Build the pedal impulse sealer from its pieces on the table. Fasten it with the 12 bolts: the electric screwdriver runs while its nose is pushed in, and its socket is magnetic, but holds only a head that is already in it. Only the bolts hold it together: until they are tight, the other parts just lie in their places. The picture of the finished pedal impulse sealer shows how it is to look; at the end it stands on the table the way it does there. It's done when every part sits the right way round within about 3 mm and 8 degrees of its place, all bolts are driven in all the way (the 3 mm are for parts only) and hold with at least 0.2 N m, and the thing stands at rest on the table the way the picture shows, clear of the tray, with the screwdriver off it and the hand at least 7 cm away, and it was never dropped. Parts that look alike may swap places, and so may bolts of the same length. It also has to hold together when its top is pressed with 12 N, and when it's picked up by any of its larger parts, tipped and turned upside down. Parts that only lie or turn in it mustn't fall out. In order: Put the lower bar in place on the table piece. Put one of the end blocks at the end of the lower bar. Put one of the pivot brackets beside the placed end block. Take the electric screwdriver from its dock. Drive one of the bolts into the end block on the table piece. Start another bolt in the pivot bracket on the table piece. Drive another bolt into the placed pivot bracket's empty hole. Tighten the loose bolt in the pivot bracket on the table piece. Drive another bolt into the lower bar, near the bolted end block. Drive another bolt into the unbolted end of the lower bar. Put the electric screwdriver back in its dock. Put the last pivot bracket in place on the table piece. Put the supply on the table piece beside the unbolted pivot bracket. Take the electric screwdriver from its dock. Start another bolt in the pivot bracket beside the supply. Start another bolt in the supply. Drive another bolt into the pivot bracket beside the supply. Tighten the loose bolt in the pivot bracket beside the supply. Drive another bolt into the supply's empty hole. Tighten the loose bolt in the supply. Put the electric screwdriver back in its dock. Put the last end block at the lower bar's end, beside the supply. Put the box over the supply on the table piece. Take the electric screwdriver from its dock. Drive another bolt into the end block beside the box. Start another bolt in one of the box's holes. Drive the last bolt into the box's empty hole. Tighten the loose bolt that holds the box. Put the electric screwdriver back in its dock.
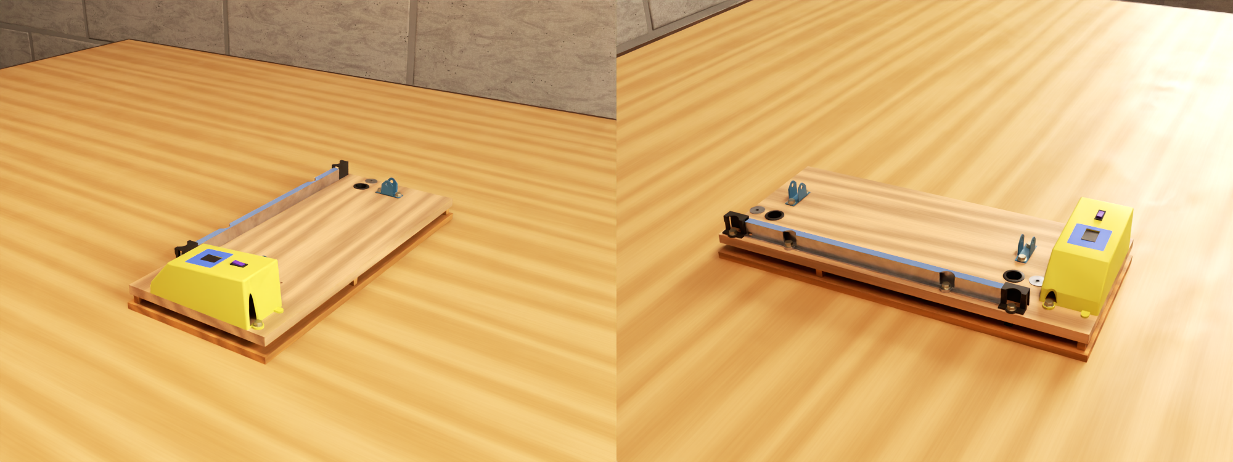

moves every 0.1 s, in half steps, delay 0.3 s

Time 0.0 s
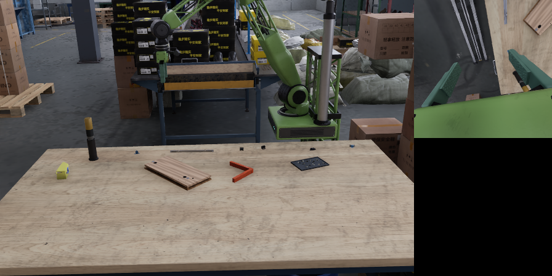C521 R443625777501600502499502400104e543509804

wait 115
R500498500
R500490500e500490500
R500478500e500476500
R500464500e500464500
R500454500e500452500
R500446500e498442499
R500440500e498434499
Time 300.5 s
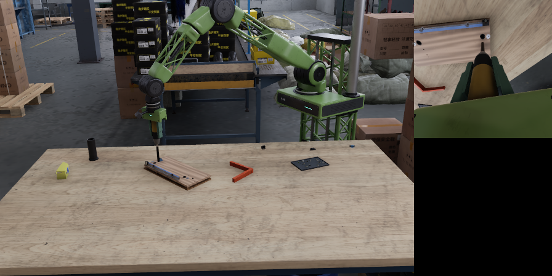C521 R439677703503600503421501561034e513537744

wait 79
R500494500
R500490500
R500486500
R498484499
R499482497
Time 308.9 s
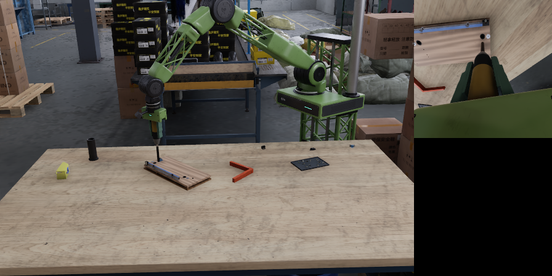C521 R439676703503600503421501561034e513537744

R499482497
R498482499
R500480500
R505474503501498498500
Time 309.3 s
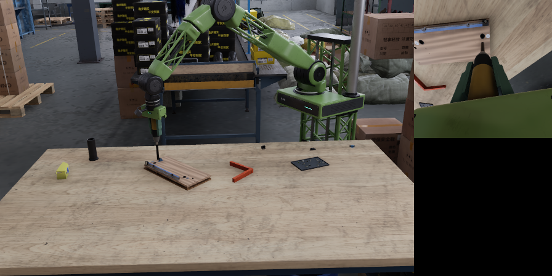C521 R438673703503600503421501561034e514535745

R512472508503492499500
R521480515504482498500
R533490520505472496500
R534496521506468495500
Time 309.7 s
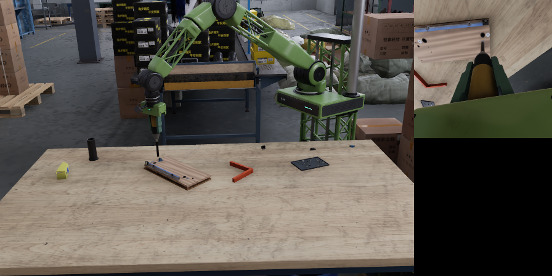C521 R439668703503600503420501560034e516532746

R529496517506466495500
R524500514506464495500
R521502512506464495500
R521504512506464495500
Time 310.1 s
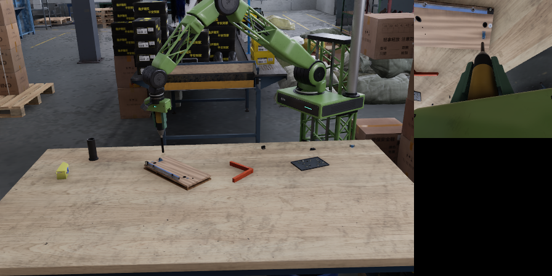C521 R446666708505599509408501538034e519528746

R521502512506464495500
R518502512506464495500
R518502512506466495500
R520504514505466493500
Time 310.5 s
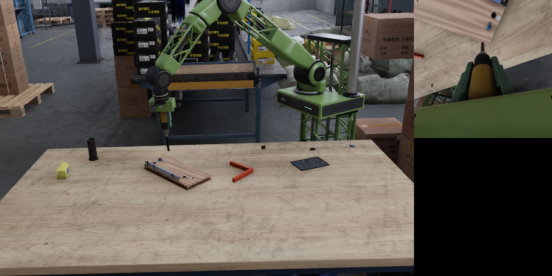C521 R450667711506599514401504515034e521527745

R520502514506464492500
R520500514506464492500
R521500512506466492500
R520500514506466492500
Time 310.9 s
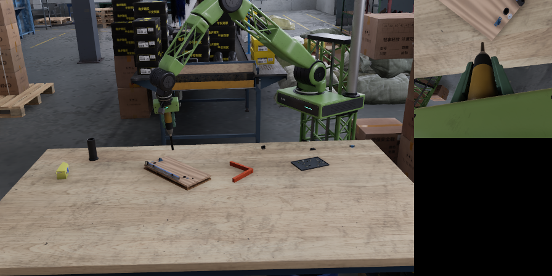C521 R454668714506598521402510484034e522526744

R520500514506466492500
R520502514506466492500
R519500511504464491500
R518502510505464489500
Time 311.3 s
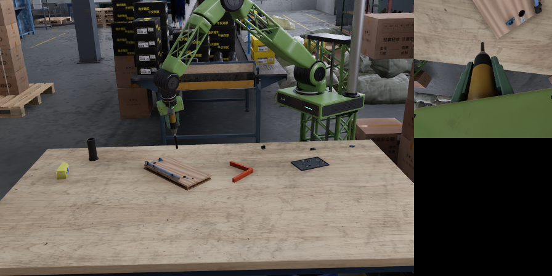C521 R458669716507596525409516462034e524525743

R519502511507466490500
R519502511507466490500
R520500514505466489500
R520502514505466489500
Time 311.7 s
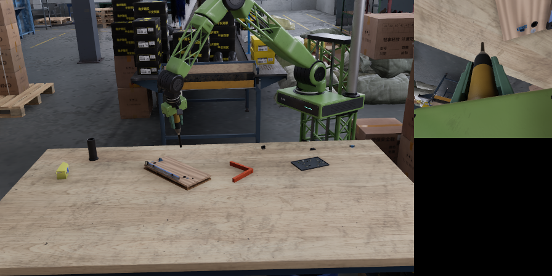C521 R462669719506595531424524440034e525524742

R519502511506466487500
R519502511506468487500
R520502514506468487500
R521500512505466486500
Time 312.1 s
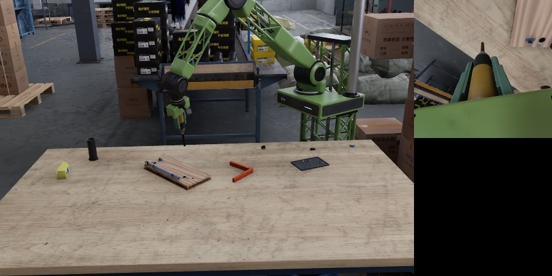C521 R466670722505593536444533424034e527523741

R519502511505466486500
R518502512506468487500
R519502511506468487500
R519500511505466486500
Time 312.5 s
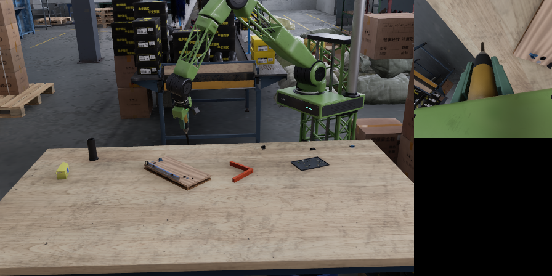C521 R470671724505591541469541414034e528522739

R519500511506468485500
R518500512506468485500
R519500511506468485500
R519500511506468485500
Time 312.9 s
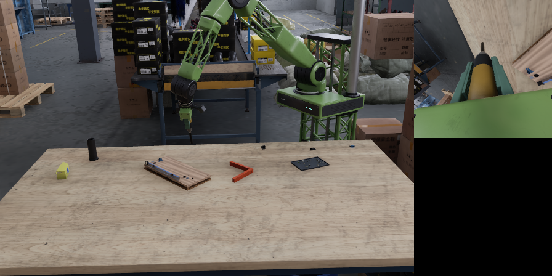C521 R475672726503589546497546411034e530522738

R518502510506468485500
R518504512507468483500
R521502515507468483500
R521502512507468483500
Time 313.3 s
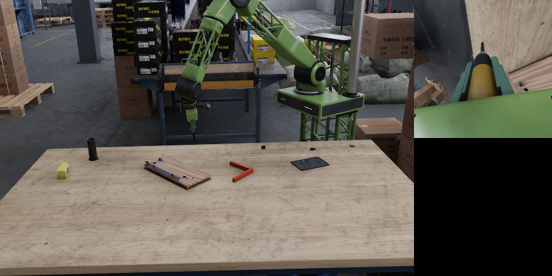C521 R479673729501586551527549417034e531521737

R519500511507470483500
R518502512507470483500
R518502512507470483500
R517500511507468483500
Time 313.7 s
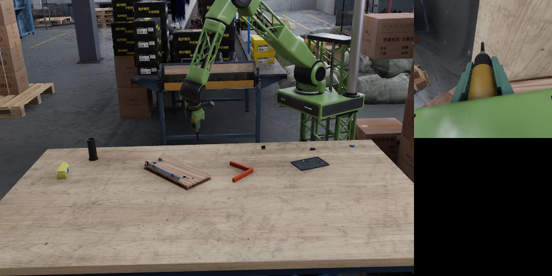C521 R484673732500583555553547429034e533521735

R519502511508468481500
R519502511508470481500
R518502510508470481500
R519500511506470480500
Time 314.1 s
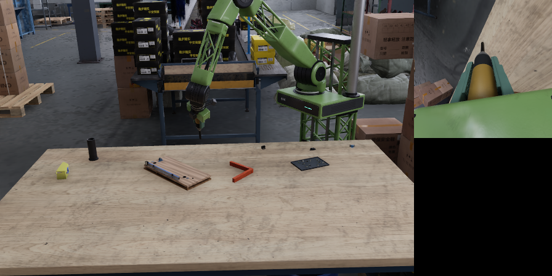C521 R487674734497581559572542445034e534521733

R519498511506472480500
R518498510508472481500
R518502510508470481500
R519502511508470481500
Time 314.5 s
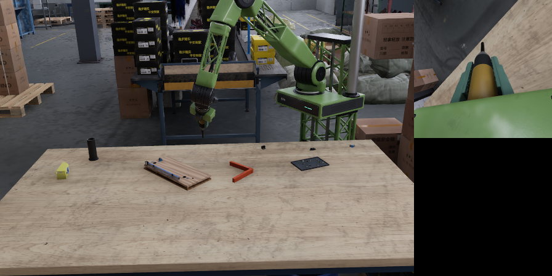C521 R491675736495578562588533465034e535521732

R521502512507472478500
R524502514507474478500
R526502515509476480500
R524502514508480484500
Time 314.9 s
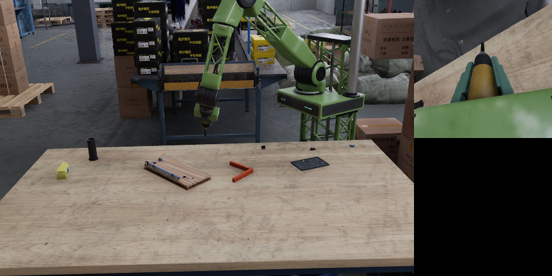C521 R496675739492575566598518491034e537521729

R520502514507484486500
R517500511505486489500
R513500506503490492500
R508500503
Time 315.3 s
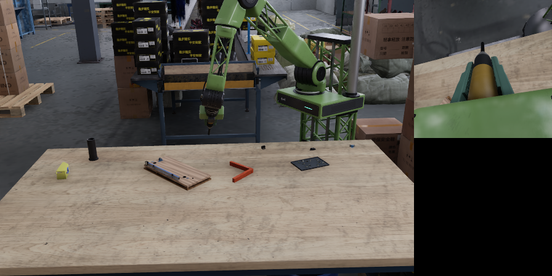C521 R502676742492572569600505507034e538522728

hold
hold
hold
hold
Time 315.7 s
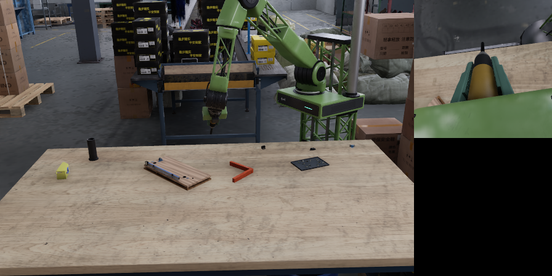C521 R503677743491572569599501512034e538522727

hold
B496502506
B489506517
B479512531
B471518544
B464523555
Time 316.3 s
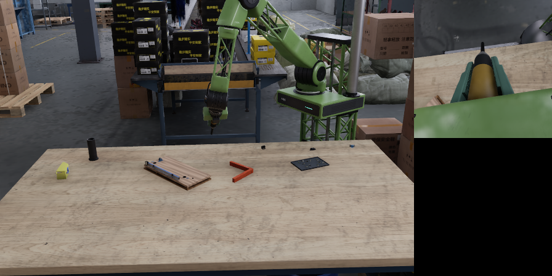C521 R510677739489572569599501515034e543522725

B459527564
B457533569
B458537572
B459539572
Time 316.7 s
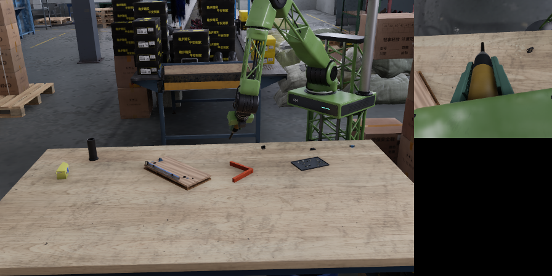C521 R541677718479572566595501530034e578522708

B463539569
B469537564
B475533556
B481528545
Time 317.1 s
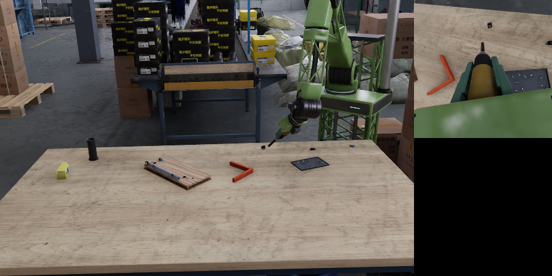C521 R592676691464572560587501550034e631522690

B487521532
B493512518
hold
hold
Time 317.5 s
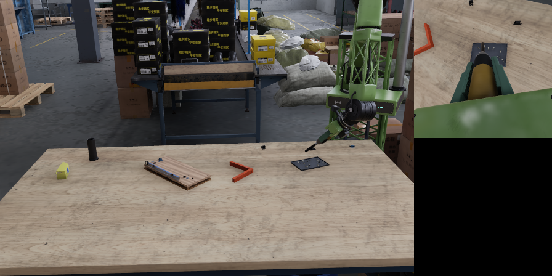C521 R628677677456571554579501562034e666522682

hold
hold
hold
hold
